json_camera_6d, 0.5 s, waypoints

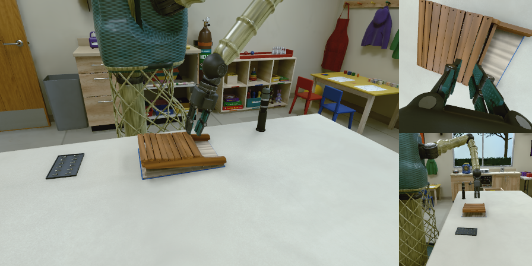R -21 -18 890, -32 89 34, 90 18 39, 28. Base. Camera 517, 2 -89 -45
{"arm": {"position": [-0.021, -0.018, 0.890], "rotation": [-0.284, -0.430, 0.857, 0.905, 0.176, 0.388], "gripper": 0.028}, "base": [0.000, 0.000, 0.000]}

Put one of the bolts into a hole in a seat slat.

{"arm": {"position": [-0.040, -0.014, 0.883], "rotation": [-0.248, -0.434, 0.866, 0.913, 0.195, 0.359], "gripper": 0.028}, "base": [-0.025, 0.001, -0.050]}
